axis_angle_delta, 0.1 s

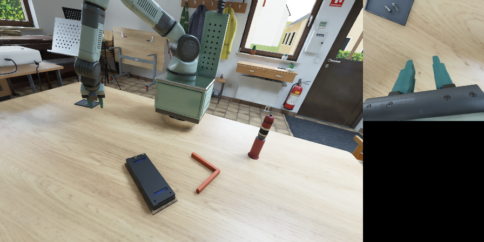R 223 -385 70, -31 -26 -91, -65 76 0, 36. Camera 804 250 458, -84 -25 -49, -35 93 12

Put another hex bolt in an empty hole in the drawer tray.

position: -1.8 -5.0 -0.5; rotation: -0.31 0.25 0.92 12.7
